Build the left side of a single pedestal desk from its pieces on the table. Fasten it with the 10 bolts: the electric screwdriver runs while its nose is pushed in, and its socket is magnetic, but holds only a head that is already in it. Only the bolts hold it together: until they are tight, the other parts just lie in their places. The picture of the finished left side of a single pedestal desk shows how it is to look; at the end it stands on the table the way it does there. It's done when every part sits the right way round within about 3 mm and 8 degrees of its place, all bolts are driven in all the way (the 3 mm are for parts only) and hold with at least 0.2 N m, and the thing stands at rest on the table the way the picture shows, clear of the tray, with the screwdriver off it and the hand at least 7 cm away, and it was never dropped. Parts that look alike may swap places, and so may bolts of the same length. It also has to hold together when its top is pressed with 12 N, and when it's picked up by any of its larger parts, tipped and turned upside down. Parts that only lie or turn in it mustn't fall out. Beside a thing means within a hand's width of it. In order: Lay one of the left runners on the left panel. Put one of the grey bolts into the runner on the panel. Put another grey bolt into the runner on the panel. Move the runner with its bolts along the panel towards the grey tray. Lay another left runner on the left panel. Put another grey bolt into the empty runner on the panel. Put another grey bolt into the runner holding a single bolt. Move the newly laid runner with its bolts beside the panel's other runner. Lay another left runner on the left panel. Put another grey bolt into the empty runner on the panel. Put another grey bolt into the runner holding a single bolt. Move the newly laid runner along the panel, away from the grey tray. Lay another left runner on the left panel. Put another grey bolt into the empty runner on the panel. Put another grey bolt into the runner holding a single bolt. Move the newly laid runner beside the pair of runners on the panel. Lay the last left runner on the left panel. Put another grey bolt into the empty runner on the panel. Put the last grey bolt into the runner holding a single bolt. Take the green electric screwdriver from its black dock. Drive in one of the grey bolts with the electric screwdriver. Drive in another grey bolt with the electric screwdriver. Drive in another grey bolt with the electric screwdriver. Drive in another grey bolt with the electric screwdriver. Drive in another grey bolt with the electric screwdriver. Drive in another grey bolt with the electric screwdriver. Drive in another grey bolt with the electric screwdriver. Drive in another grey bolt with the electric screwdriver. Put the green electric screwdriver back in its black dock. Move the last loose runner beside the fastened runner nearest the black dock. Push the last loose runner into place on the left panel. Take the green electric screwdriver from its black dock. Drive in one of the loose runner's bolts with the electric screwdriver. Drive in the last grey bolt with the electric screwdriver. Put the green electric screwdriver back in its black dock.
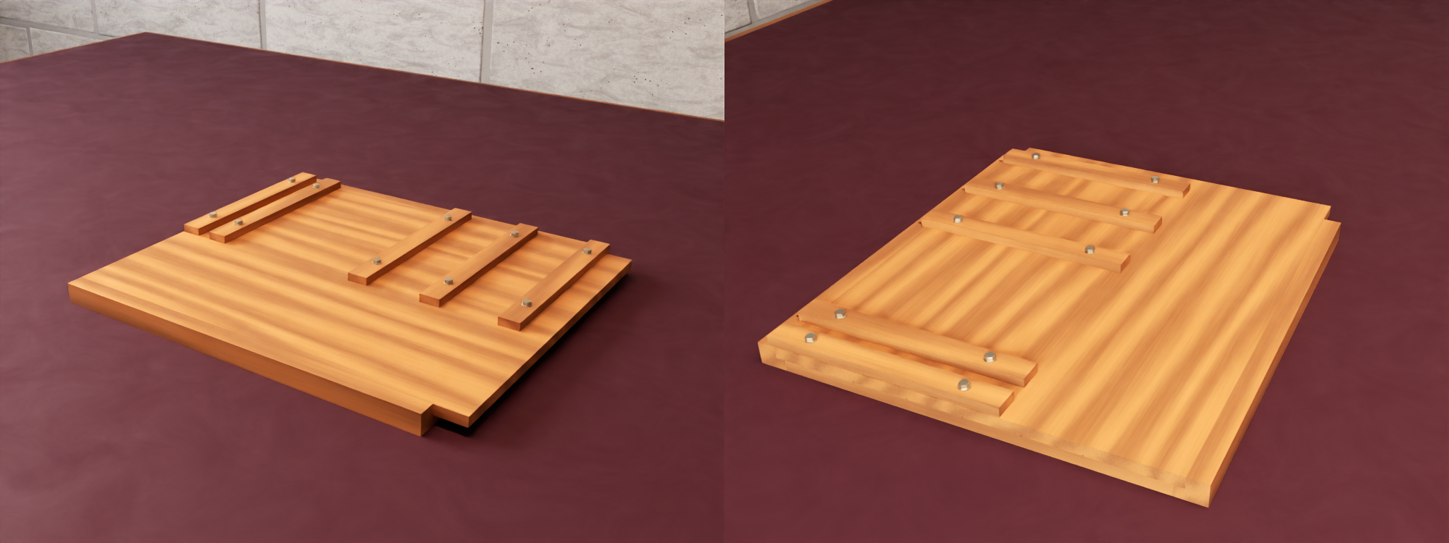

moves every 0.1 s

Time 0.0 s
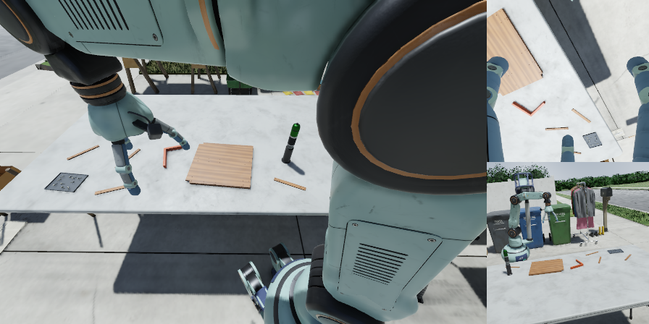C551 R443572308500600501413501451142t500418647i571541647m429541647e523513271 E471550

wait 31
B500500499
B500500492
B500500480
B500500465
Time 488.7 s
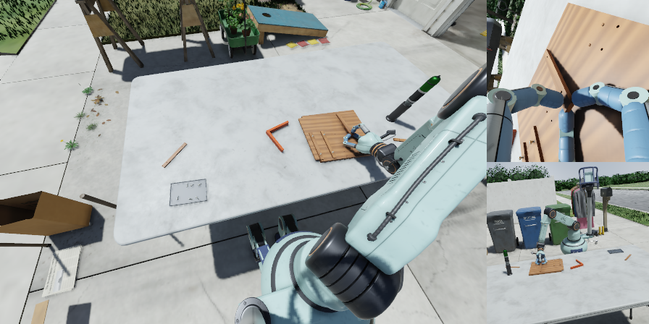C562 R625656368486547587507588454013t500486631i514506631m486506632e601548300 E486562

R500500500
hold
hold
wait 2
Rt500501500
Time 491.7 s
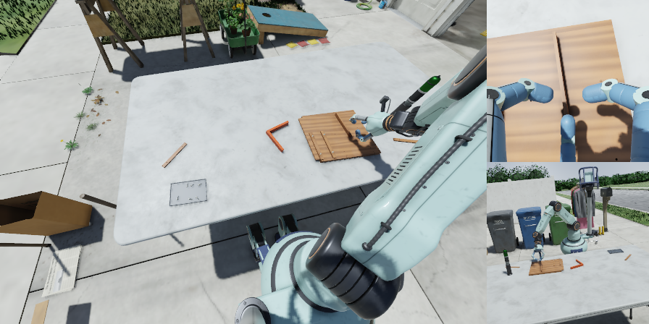C562 R627645372490580559589534469037t500473632i523513632m477514633e587533296 E486562

R501491508487471478500i502501500m498501500
R500492508487470480500
R501493508487469482500
R500492508486468483500t500499500
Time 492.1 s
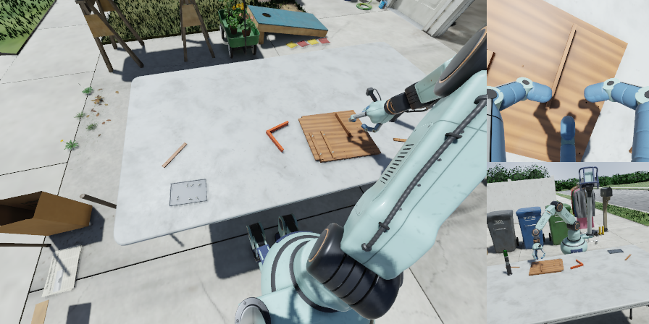C562 R627641375493592538599503511041t500472632i525514632m475514633e583533299 E486562

R501492508486468485500t500497500i502501500m498501500
R501492508486466487500
R501493508485466489500
R502492508485466492500
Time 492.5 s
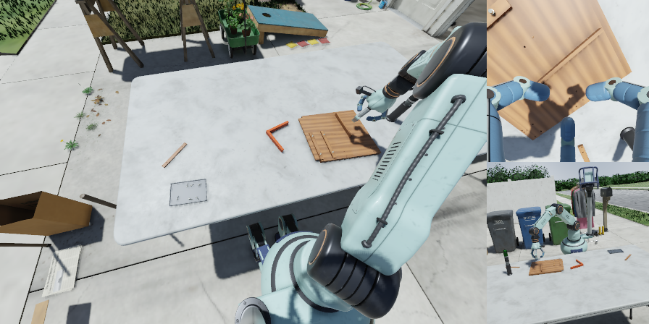C562 R628638378497599514580494560046t500469632i527515632m473515633e582539305 E486562

R501494507487470494500
R501496506490478496500
R500497504493486498500
hold
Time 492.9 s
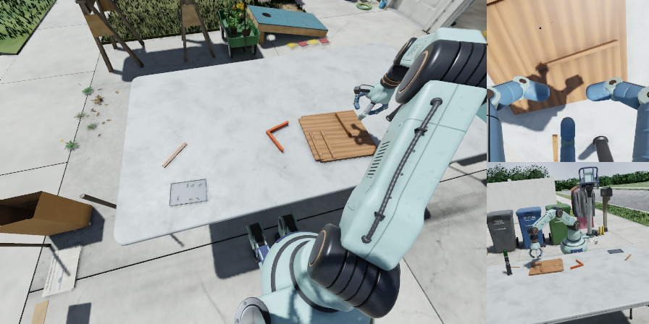C562 R629636380500600500558500581046t500469632i527515632m473515633e583546310 E486562

hold
hold
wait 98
Rt500498502i502501502m498501502
Rt500488510i511507510m489506510
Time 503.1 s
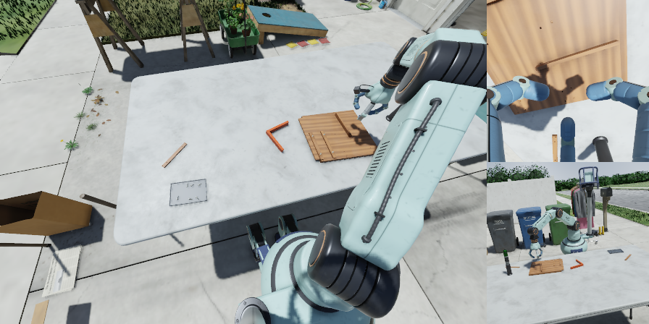C562 R629636380500600500559500581049t500467634i528516634m472516634e583547311 E486562

Rt500470515i527516515m473516515
Rt500460512i535521512m465520512
Rt500464504i531518504m469518504
Rt500478499i519511499m481511499
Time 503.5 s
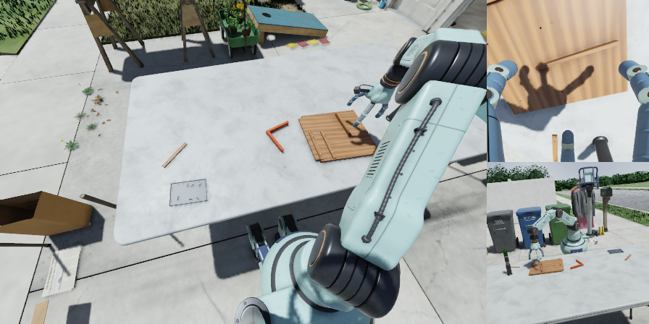C562 R629636380500600500559500581138t500423648i567539648m433538648e583547311 E486562

Rt500491498i508504498m492505498
hold
hold
hold
hold
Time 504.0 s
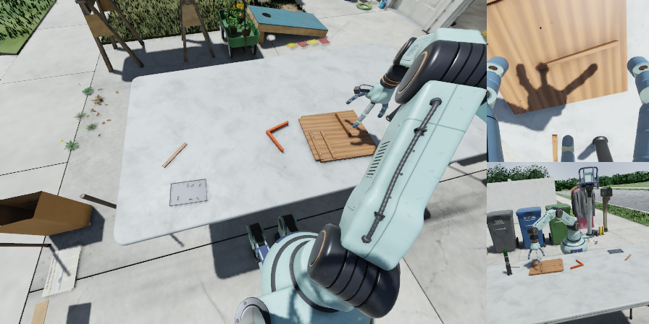C562 R629636380500600500559500581142t500418647i571541647m429541647e583547311 E486562

hold
hold
R500502501501504499500t500505500i495497500m504497500
R501506504501513496500
R501510507502523493500t500512500i490494500m510494500
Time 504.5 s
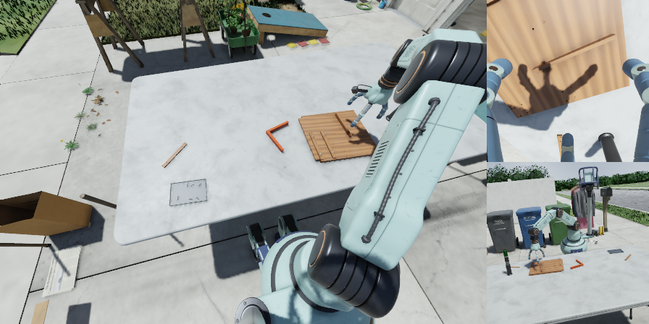C562 R629638381504600501569497572137t500423647i566538647m433538647e583547311 E486562

R501514509505532490500t500510500i491495500m510495500
R501515509507535489500t500509500i490495500m509495500
R501515509508534490500t500506500i490495500m509495500
R502516507506526492500t500505500i496498500m508495500
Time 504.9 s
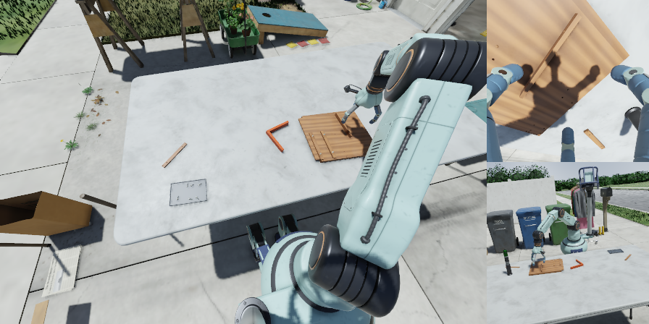C562 R630644385520598505593479529110t500435647i553531647m446531647e579547313 E486562

R501519504504514496500t500505500i496498500m503498500
R501519502502505498500t500506500i497498500m503498500
R501518500t500503500i490494500m509495500
R502515500t500514500i475485497m524486497
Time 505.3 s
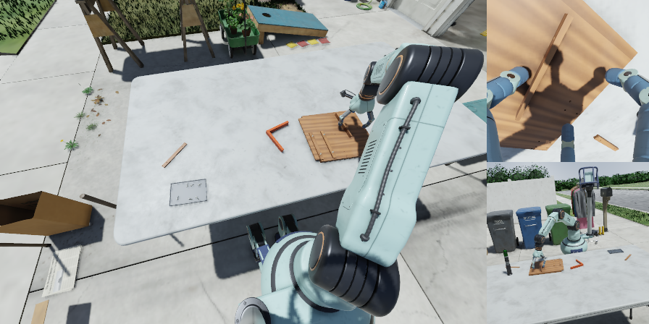C562 R630652386523597505595476521094t500441647i546527647m454527647e578550315 E486562

R504507501t500527497i464479491m536479491
R505501501t500498499i509505500m492505500
R505497501
R505495501
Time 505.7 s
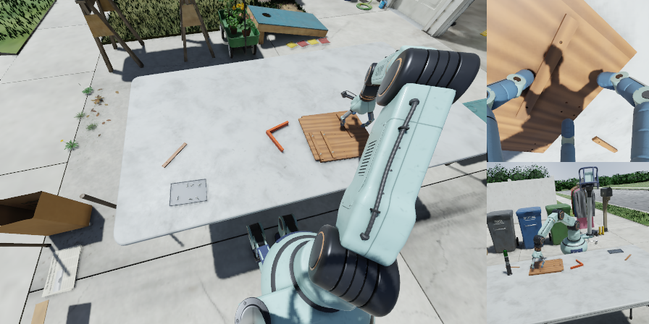C562 R632652386523597505595476521089t500445646i545526647m456526647e580552316 E486562

R505495501t500495500
R505497501
R505498501
R504498501
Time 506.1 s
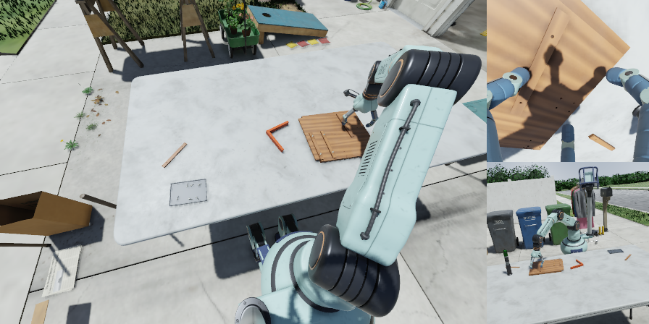C562 R635651387523597505595476521099t500442646i550529647m450529647e581552316 E486562

hold
hold
R499500500
R498496500
R497489499
